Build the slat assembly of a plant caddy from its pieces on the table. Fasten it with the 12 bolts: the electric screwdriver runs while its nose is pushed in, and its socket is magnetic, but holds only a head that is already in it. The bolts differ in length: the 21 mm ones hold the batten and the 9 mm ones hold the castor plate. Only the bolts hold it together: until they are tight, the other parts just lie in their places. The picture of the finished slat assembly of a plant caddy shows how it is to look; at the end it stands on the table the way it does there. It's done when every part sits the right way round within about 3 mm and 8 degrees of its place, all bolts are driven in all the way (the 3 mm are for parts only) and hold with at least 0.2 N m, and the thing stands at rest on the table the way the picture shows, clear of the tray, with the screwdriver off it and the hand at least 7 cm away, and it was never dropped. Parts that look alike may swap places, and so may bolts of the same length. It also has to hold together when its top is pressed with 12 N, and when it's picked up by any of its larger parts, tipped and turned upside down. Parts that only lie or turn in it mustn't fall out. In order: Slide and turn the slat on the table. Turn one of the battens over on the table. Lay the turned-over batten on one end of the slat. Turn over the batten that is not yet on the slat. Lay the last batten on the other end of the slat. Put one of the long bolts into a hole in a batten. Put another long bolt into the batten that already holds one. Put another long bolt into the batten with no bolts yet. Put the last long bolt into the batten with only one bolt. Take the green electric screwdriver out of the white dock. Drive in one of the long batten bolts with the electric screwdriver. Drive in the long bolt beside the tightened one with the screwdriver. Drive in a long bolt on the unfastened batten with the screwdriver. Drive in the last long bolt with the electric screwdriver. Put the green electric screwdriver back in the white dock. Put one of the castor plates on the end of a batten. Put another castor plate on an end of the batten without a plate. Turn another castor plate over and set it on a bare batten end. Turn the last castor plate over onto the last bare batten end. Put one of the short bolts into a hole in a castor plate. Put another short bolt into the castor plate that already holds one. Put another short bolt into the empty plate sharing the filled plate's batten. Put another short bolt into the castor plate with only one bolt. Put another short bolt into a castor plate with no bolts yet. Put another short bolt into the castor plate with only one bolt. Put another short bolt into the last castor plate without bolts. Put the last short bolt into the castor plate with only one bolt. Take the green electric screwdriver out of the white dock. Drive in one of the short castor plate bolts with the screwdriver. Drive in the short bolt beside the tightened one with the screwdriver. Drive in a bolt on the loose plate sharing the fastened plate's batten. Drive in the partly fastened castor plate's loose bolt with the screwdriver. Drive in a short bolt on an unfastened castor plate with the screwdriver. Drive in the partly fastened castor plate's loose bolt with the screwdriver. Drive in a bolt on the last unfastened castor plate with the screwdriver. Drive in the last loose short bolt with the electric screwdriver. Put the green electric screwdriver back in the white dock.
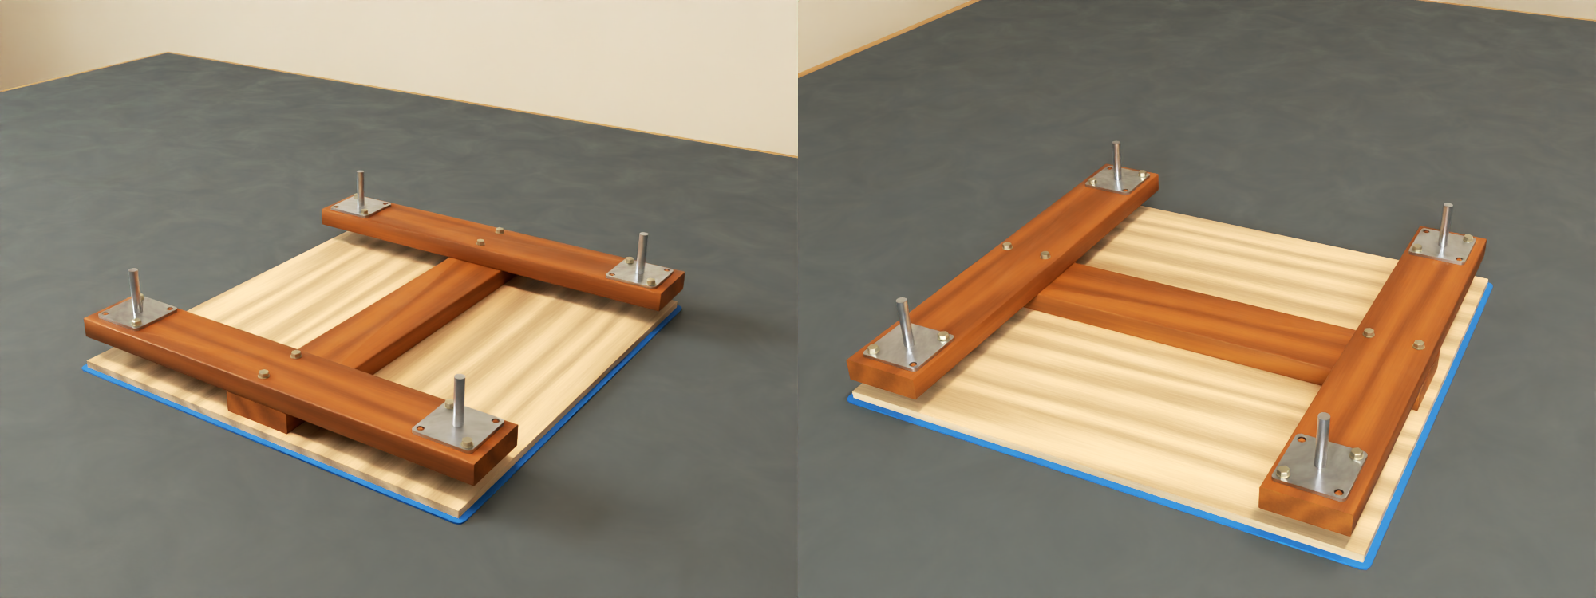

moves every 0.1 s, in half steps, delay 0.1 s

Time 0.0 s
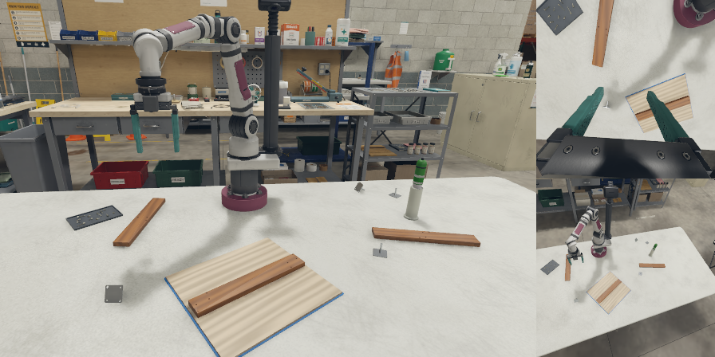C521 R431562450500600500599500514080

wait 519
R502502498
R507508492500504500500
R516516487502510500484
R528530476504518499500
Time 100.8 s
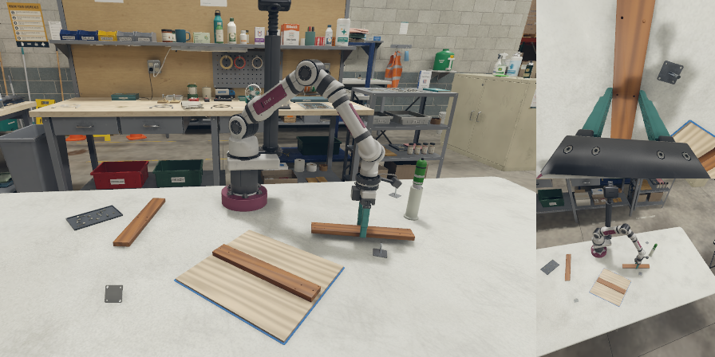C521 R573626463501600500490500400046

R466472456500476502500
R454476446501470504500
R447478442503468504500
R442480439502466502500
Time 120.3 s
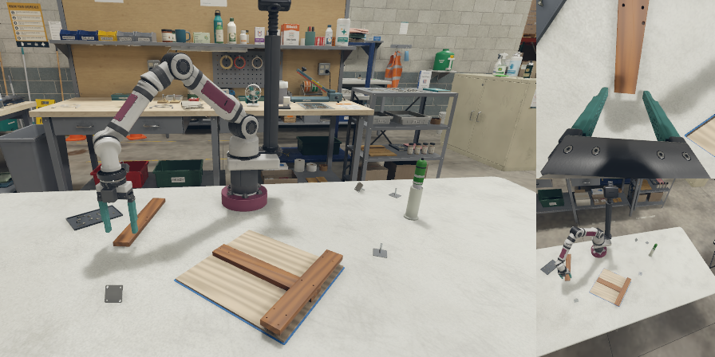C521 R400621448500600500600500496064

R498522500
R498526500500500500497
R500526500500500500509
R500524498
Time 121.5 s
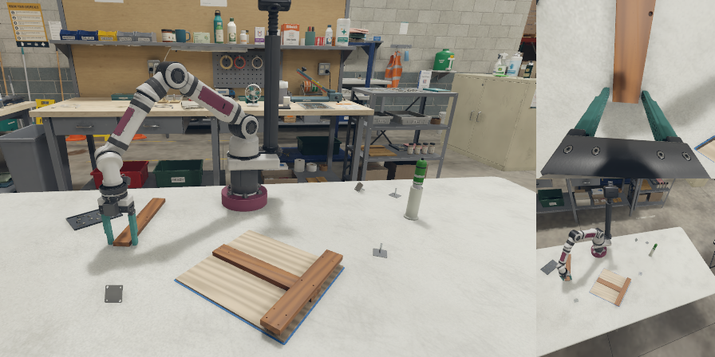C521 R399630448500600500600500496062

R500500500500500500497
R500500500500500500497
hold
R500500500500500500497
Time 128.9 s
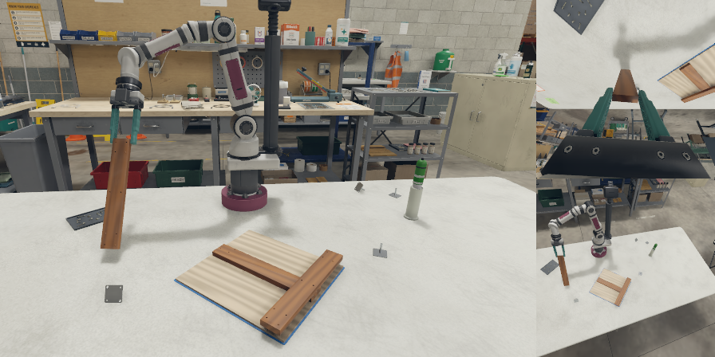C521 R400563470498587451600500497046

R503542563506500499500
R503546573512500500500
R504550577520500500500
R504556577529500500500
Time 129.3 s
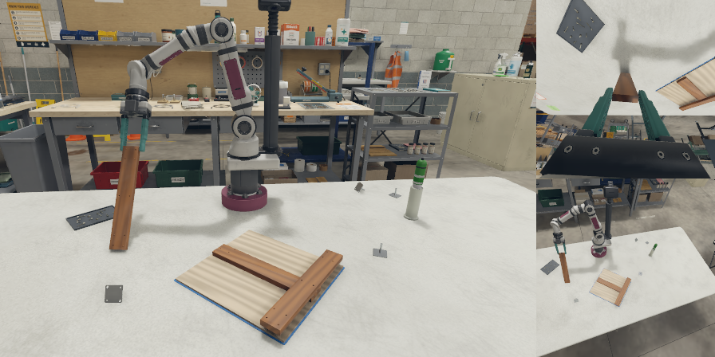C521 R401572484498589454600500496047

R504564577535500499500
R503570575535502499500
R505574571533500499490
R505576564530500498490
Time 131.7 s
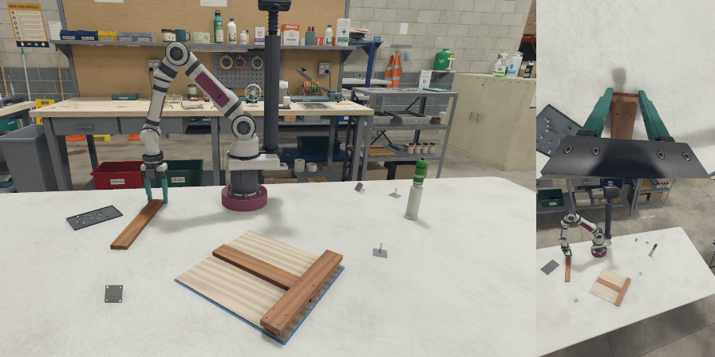C521 R402630516500600500600500496046

hold
hold
hold
R500500500500500500514
hold
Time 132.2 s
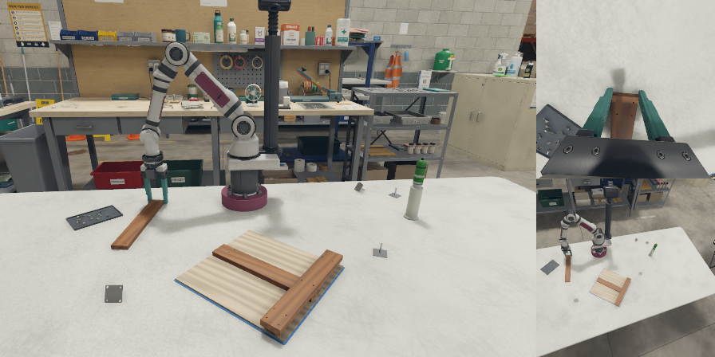C521 R402631516500600500600500497046

hold
hold
hold
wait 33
R500496500
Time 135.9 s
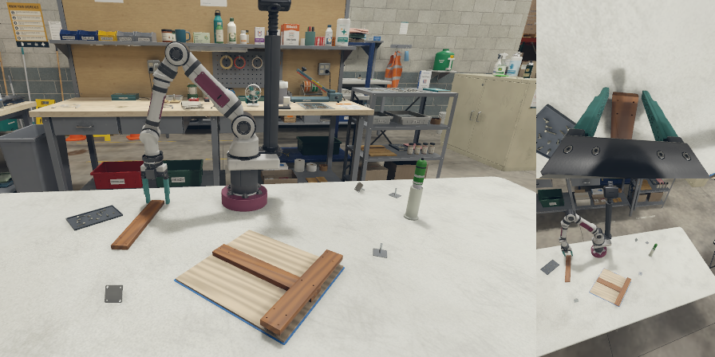C521 R402631516500600500600500496060

R498492500
R498486500
R500480500
R498476492
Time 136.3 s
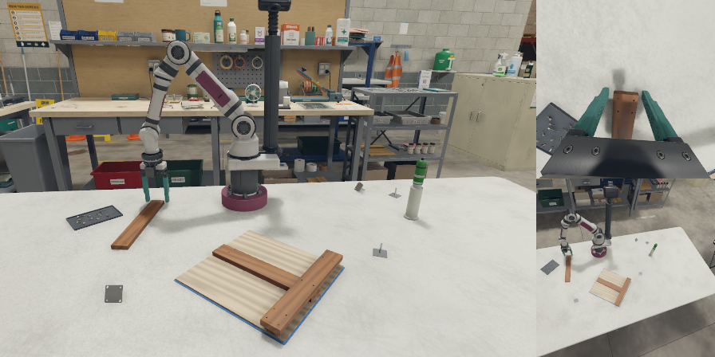C521 R402628516500600500600500496060

R496474480500500500504
R492474461
R488476443
R491478428
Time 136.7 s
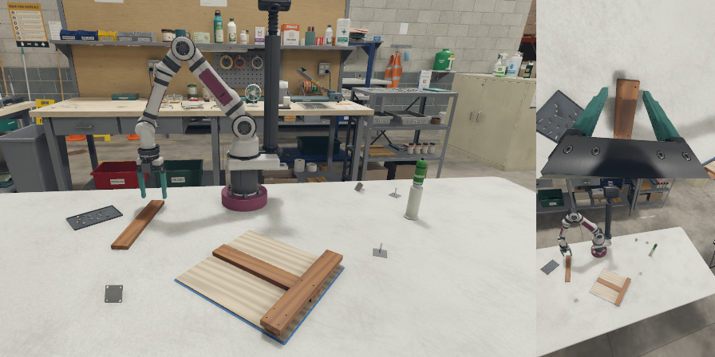C521 R401623510500600501600500496064

R495478417
R500476412
R502474412
R502482422
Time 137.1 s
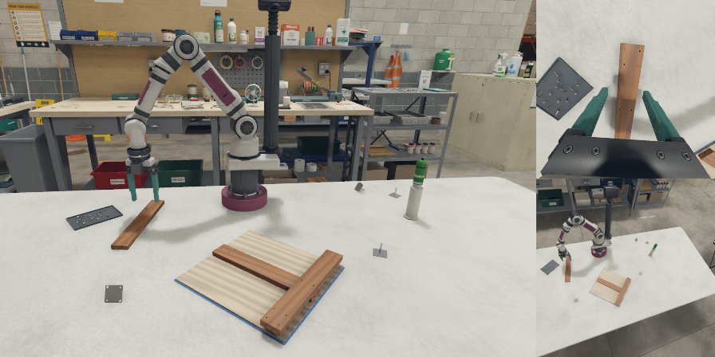C521 R400617493500600501600500496064

R503496434
R502508453
R502514471
R501516485
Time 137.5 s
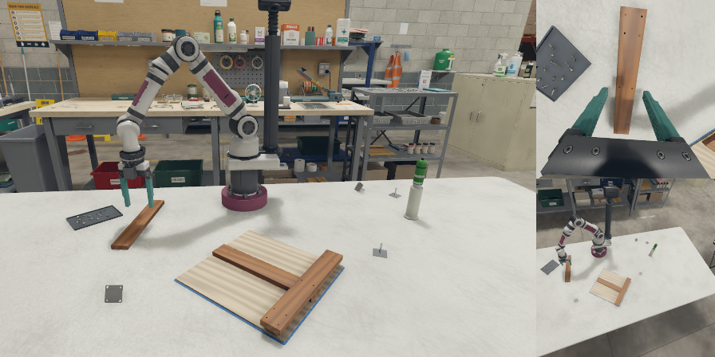C521 R401617480500600501600500497064

R503514493
R502510498
R500504500
hold
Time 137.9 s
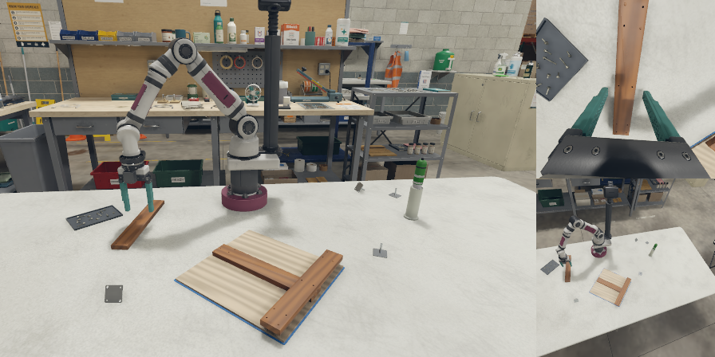C521 R401620479500600500600500496064

hold
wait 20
R500504500
R500510500
R500518500
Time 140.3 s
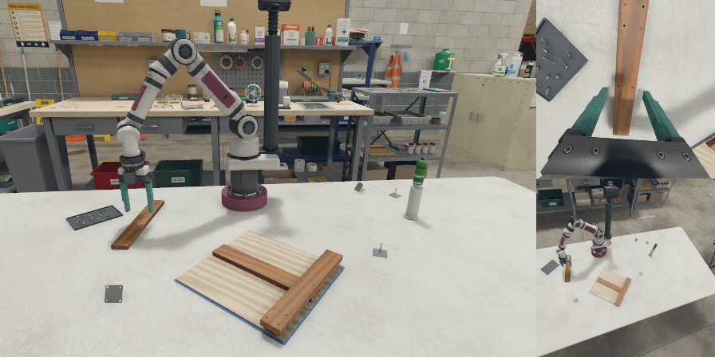C521 R401621479500600500600500496064

R500526500500500500494
R500528502
R500526502
R500524500
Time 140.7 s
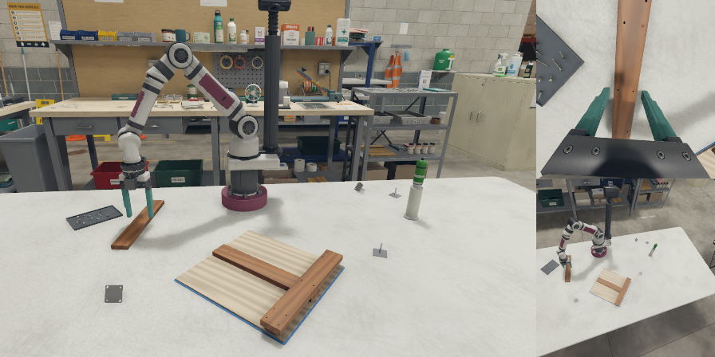C521 R401626479501600500600499496058

R498520498
R500516500
R500510500
R500506500
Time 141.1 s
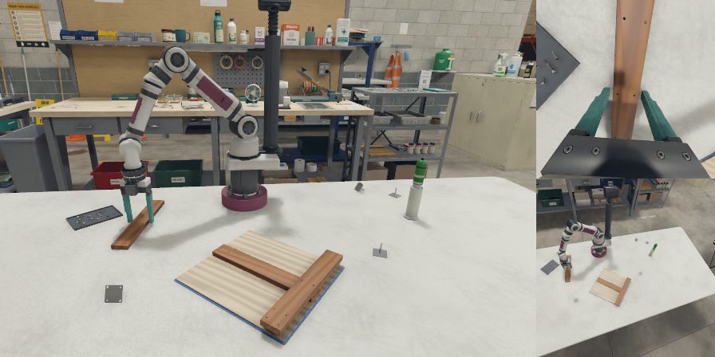C521 R401630479500600500600500496058

hold
hold
R500500500500500500460
R500500500500500500460
R500500500500500500460
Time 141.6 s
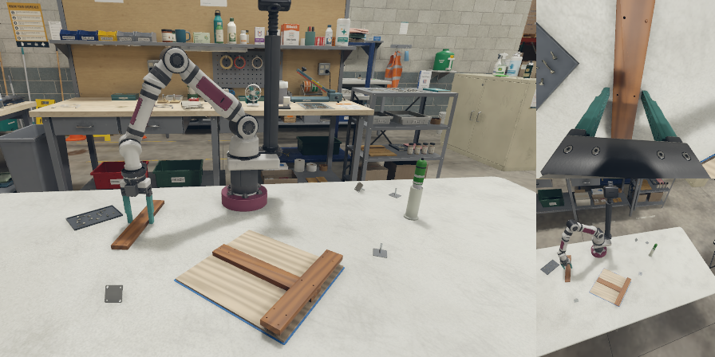C521 R401630479500600500600500496058

R500498500500500500460
R500498500500500500490
R500500500500500500490
R500500500500500500490
hold
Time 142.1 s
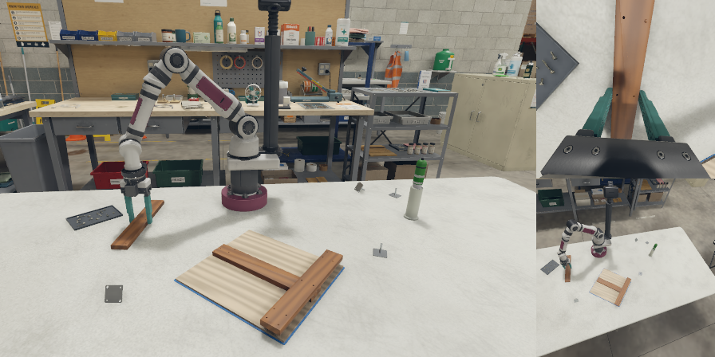C521 R401630479500600500600500496046

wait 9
R500498500
R500494500
R502488500
R504482497
R508476490500502500500
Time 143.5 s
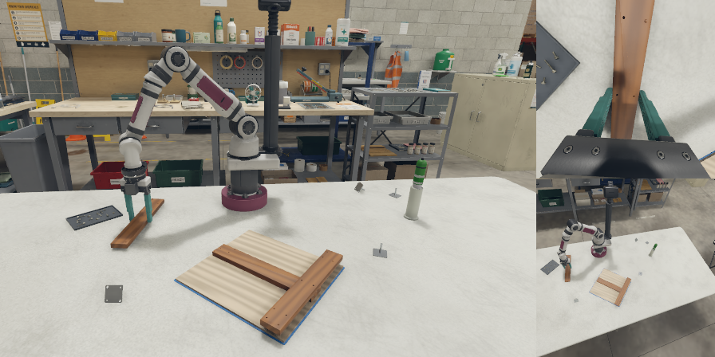C521 R401628479500600500600500496046

R520474477500506500500
R535476464502508498500
R551482449502512498500
R565486441502516498500
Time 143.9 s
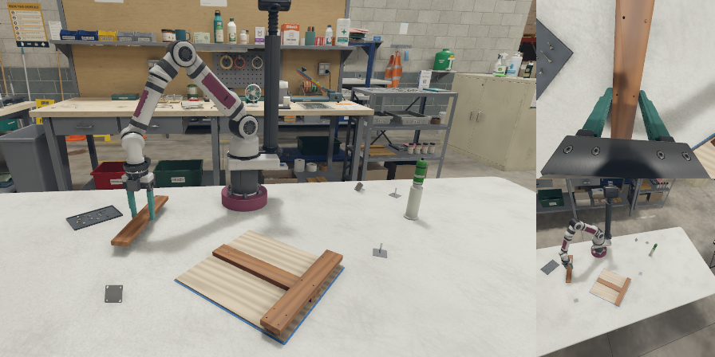C521 R407623473500600501600500491046

R575488437501516496500
R581490436501518496500
R584492442502518498500
R585492446500518498500
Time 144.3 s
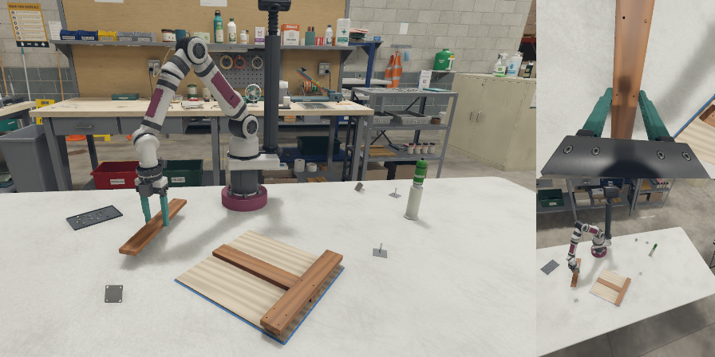C521 R423621459501600503598499478046

R585494447500518498500
R589496447500520498500
R593492446500520500500
R595488447498518500500
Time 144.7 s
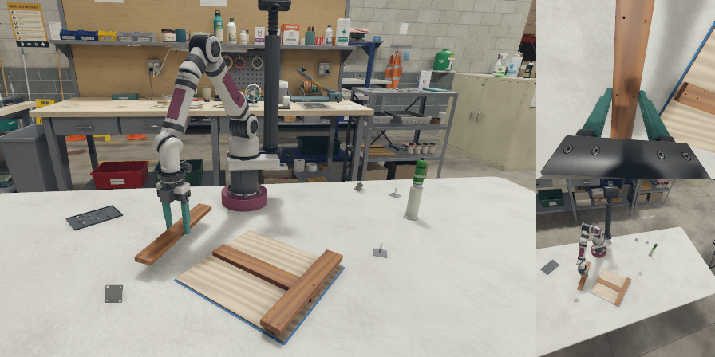C521 R442620448501600504593501464046

R596488449496518499500
R595490454496518499500
R594494460498518498500
R591498465496516499500
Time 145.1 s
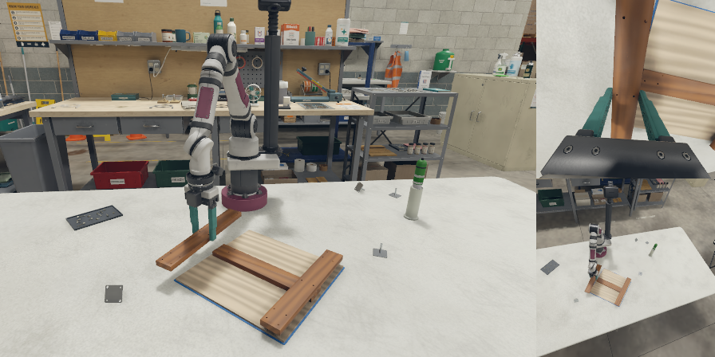C521 R462617438499600503588502452046

R578506473496514499500
R561512481497510496500
R538518486497506496500
R521522492498504498500
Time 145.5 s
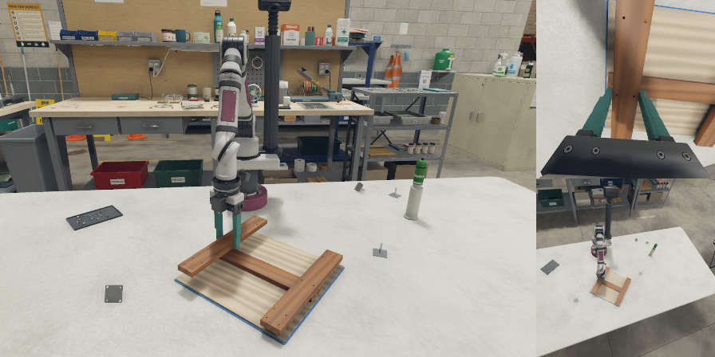C521 R478620432500600501583500444046

R509518496
R504512499
R500506500
hold
